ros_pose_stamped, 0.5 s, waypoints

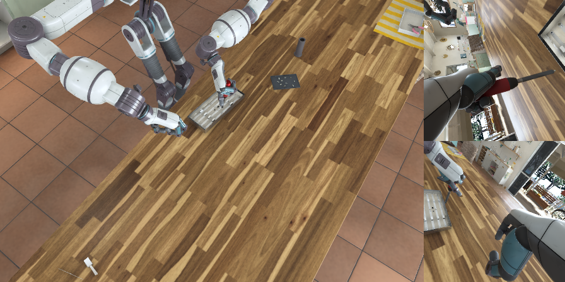R 558 -581 283, 0 0 -100, 86 51 0, 17, tips 25 32 133, 26 85 135, 9 55 93. L 655 -203 235, 78 38 -50, -40 92 7, 0, tips 83 -118 98, 32 -40 86, 7 -40 75. Base. Camera 1125 -1093 1469, -30 42 -86, 82 58 0
right_pose: {position: {x: 0.5581, y: -0.5812, z: 0.2826}, orientation: {x: 0.497, y: 0.868, z: 0.000, w: 0.001}}
right_gripper: {position: 0.0173}
right_thumb: {thumb_x: 0.0245, thumb_y: 0.0320, thumb_z: 0.1330}
right_index: {index_x: 0.0258, index_y: 0.0847, index_z: 0.1348}
right_middle: {middle_x: 0.0087, middle_y: 0.0547, middle_z: 0.0926}
left_pose: {position: {x: 0.6554, y: -0.2030, z: 0.2355}, orientation: {x: -0.158, y: 0.852, z: 0.131, w: 0.482}}
left_gripper: {position: 0.0000}
left_thumb: {thumb_x: 0.0833, thumb_y: -0.1181, thumb_z: 0.0978}
left_index: {index_x: 0.0317, index_y: -0.0401, index_z: 0.0858}
left_middle: {middle_x: 0.0073, middle_y: -0.0395, middle_z: 0.0749}
base: {forward: 0.0000, left: 0.0000, turn_left: 0.000}

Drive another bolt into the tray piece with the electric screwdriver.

right_pose: {position: {x: 0.5581, y: -0.5812, z: 0.2833}, orientation: {x: 0.497, y: 0.868, z: 0.001, w: 0.002}}
right_thumb: {thumb_x: 0.0245, thumb_y: 0.0318, thumb_z: 0.1330}
right_index: {index_x: 0.0258, index_y: 0.0848, index_z: 0.1349}
right_middle: {middle_x: 0.0088, middle_y: 0.0539, middle_z: 0.0929}
left_pose: {position: {x: 0.6091, y: -0.3083, z: 0.2180}, orientation: {x: -0.136, y: 0.825, z: 0.080, w: 0.542}}
left_thumb: {thumb_x: 0.0829, thumb_y: -0.1173, thumb_z: 0.0989}
left_index: {index_x: 0.0317, index_y: -0.0423, index_z: 0.0792}
left_middle: {middle_x: 0.0068, middle_y: -0.0470, middle_z: 0.0698}
base: {forward: -0.0001, left: -0.0001, turn_left: 0.000}
